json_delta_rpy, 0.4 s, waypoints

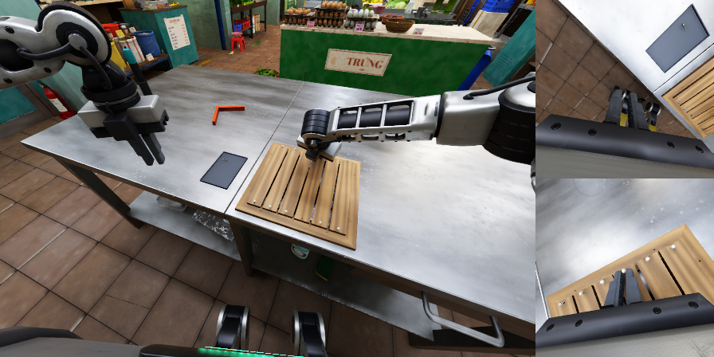R 582 -127 801, 52 -25 -81, -52 -85 -6, 6. L 390 269 931, 0 0 -100, 25 -97 0, 12. Base. Head 4 48. Camera 118 6 1192, 66 5 -75, 8 -100 0

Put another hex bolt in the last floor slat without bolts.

{"right": {"position": {"x": 0.0, "y": 0.7, "z": -0.9}, "grip": 0.11}, "left": {"position": {"x": 0.1, "y": 0.2, "z": -0.2}, "rotation": {"roll": -0.1, "pitch": 0.0, "yaw": 0.0}}, "head": {"pan": -0.1, "tilt": 0.0}}
